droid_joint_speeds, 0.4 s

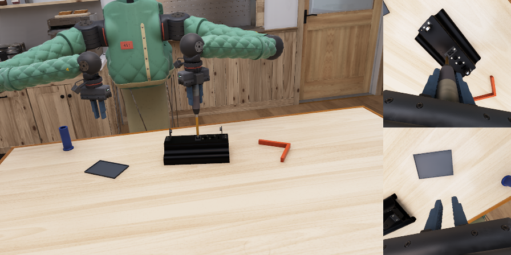R joints 73 45 -74 117 81 -99 95, 677 -142 201, 0 0 -100, -42 -91 0, 20. L joints 74 49 -70 110 -97 101 -98, 743 234 240, 0 -1 -100, -42 91 -1, 31. Torso joints 662. Base. Camera 1909 113 635, -92 8 -39, 12 99 -8

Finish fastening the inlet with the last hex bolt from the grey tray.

[0.00, 0.00, 0.00, 0.00, 0.00, 0.00, 0.00, 0.82, -0.02, 0.00, -0.02, -0.01, -0.01, -0.01, 0.00, 0.81, 0.000, 0.000, 0.000, 0.000]
